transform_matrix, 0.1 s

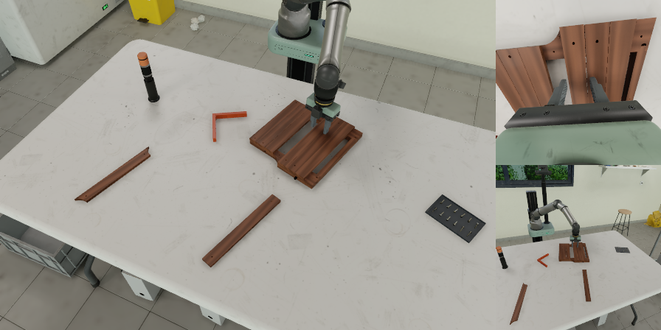R 605 315 803, 0 0 -100, 29 96 0, 44. Base. Camera 1635 544 1849, -57 -29 -77, -42 91 -3
matrix: -0.957 0.290 0.001 0.605 0.290 0.957 -0.003 0.315 -0.002 -0.003 -1.000 0.803; gripper: 0.044
base: 0.000 0.000 0.000

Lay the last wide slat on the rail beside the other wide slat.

matrix: -0.960 0.281 -0.007 0.606 0.282 0.960 -0.007 0.313 0.004 -0.008 -1.000 0.817
